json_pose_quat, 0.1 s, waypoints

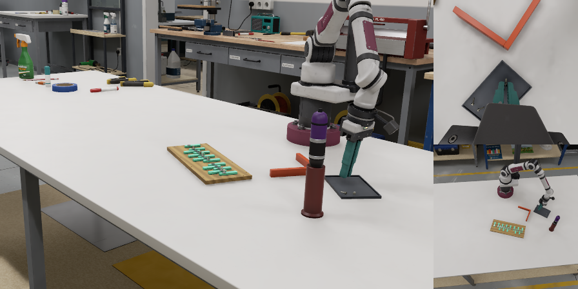R 259 307 789, 1 -18 -98, -100 -1 0, 6. Camera 1346 1030 1213, -64 -71 -27, -75 66 2
{"arm": {"position": [0.259, 0.307, 0.789], "rotation": [0.061, 0.708, -0.701, 0.064], "gripper": 0.006}}

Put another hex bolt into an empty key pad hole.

{"arm": {"position": [0.283, 0.279, 0.814], "rotation": [0.009, 0.714, -0.700, 0.014]}}
